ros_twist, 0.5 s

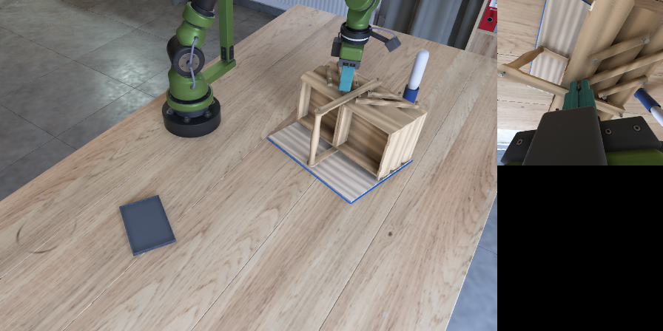R 393 147 954, -1 1 -100, -33 95 1, 6. Camera 708 -728 1533, -41 59 -69, 82 57 1

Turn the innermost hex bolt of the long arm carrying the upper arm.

twist: {linear: {x: 0.000, y: 0.000, z: -0.001}, angular: {x: 0.00, y: 0.00, z: 0.01}}
gripper: {position: 0.020}
